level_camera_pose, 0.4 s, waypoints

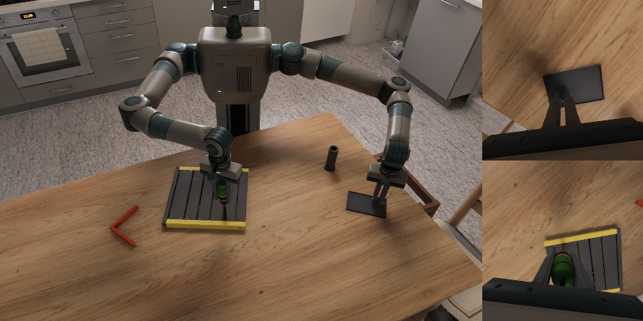R -77 951 769, 0 100 1, -93 0 38, 37. L 505 1088 855, 0 100 0, -94 0 34, 9. Base. Camera 1114, -1 71 71, 100 2 0
R481738442500600501407500538037 L626772464500600500406500534009 B500500500

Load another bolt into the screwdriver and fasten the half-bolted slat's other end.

R481739442500600501408500538027 L626772464500600500406500534010
